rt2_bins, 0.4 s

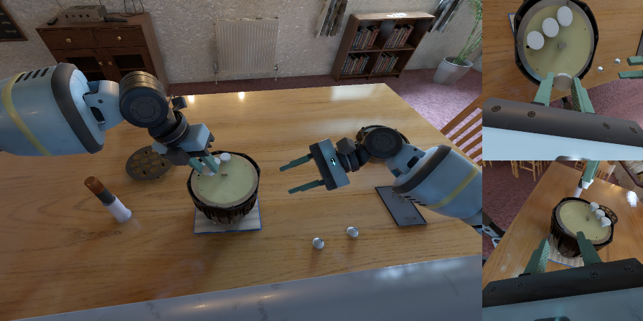R 427 -163 217, 0 90 -44, 87 22 45, 48. L 461 34 251, 3 -37 -93, -34 -88 34, 31. Base. Camera 146 -9 629, 65 -8 -75, -12 -99 0

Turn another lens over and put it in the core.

0 108 70 83 51 127 127 145 124 130 98 190 134 138 207 128 128 128
